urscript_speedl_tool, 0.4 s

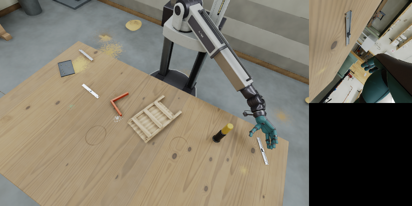R 635 819 308, -54 10 -84, 84 17 -52, 93, tips 15 -10 122, 21 104 119, 4 105 123, -12 106 119, -28 101 99. Base. Camera 943, 6 84 54, 100 -7 0

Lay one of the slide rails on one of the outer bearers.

speedl(in_tool([0.000, 0.000, 0.000, 0.00, 0.00, 0.00]), a=5)
rq_move(0)
set_thumb([0.000, 0.000, 0.000])
set_index([0.000, 0.000, 0.000])
set_middle([0.000, 0.000, 0.000])
set_ring([0.000, 0.000, 0.000])
set_little([0.000, 0.000, 0.000])
set_base([0.000, 0.176, -0.003])
